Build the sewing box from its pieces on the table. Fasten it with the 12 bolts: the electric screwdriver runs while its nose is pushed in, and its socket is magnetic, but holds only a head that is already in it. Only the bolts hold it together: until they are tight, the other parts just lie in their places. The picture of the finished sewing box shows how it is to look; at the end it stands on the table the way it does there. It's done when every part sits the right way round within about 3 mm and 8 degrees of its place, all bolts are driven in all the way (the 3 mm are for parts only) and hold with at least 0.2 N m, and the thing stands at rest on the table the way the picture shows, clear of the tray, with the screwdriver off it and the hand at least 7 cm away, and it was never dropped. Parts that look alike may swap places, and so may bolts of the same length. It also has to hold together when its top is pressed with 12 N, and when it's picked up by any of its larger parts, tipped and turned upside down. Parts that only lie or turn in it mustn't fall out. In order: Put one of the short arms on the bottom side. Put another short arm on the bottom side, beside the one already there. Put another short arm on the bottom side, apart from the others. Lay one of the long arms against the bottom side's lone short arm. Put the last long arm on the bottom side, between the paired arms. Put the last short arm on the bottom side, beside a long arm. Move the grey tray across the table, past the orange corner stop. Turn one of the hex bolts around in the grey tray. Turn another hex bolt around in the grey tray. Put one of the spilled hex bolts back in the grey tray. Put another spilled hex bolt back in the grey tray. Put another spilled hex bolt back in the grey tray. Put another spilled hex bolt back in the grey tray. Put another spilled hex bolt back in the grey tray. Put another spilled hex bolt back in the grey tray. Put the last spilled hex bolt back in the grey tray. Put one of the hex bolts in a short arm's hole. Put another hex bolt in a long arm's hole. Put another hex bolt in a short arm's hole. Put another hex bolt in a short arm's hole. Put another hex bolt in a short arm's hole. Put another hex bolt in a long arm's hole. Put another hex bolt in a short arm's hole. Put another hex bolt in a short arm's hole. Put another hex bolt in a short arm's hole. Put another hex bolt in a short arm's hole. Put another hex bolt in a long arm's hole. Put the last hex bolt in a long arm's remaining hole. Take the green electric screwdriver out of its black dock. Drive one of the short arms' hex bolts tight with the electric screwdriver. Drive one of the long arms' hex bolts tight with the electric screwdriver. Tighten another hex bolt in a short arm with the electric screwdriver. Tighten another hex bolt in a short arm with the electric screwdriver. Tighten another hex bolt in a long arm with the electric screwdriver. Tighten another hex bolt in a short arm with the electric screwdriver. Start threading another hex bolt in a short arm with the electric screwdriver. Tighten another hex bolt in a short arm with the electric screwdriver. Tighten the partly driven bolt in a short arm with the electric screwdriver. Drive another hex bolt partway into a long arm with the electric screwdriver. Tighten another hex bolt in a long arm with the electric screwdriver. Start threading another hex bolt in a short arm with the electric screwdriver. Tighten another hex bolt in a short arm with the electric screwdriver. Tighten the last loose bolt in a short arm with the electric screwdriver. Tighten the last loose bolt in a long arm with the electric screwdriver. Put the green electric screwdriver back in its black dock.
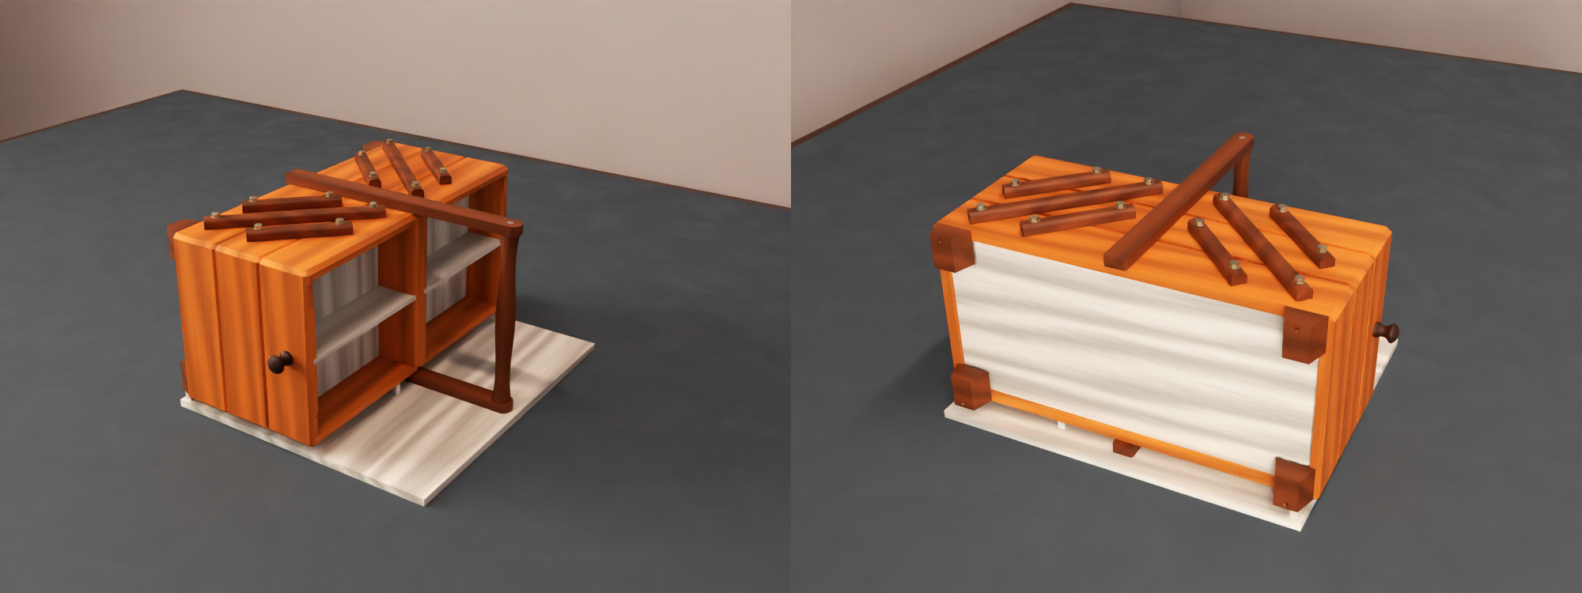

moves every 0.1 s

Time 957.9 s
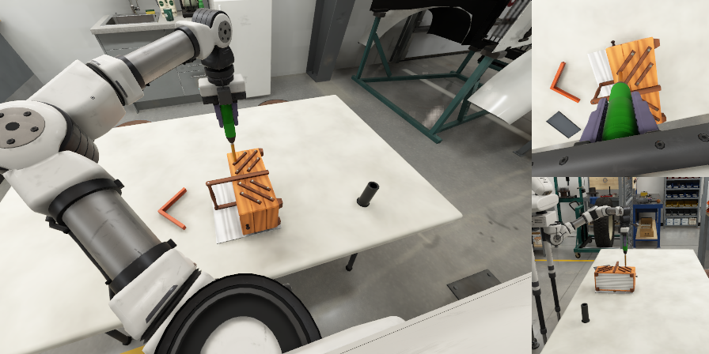C549 R474588380501600500597499526032e431542302 E484549

hold
hold
hold
hold
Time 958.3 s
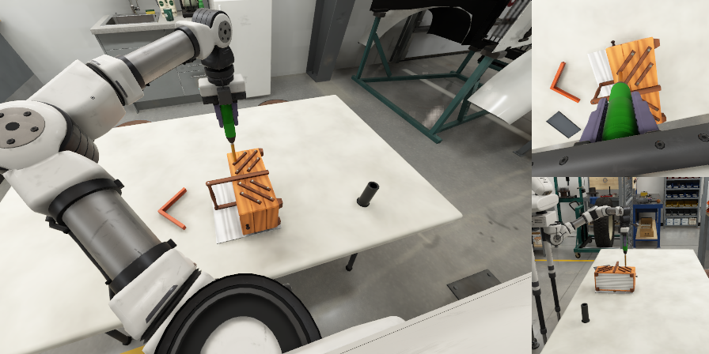C549 R474588380501600500597499526032e431542302 E484549

hold
hold
R499502500
R500499500
